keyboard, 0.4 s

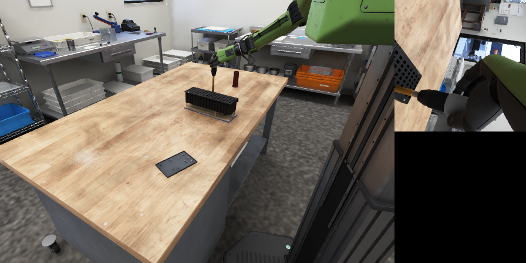R 92 332 1208, -52 51 69, -80 0 -60, 27, tips 16 24 124, 24 67 126, 6 65 125, -10 43 56. Base. Camera 606, 0 54 84, 100 0 0

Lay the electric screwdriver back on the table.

> a1 r10 q2 x16 thumb 0 -1 1 index 0 -1 0
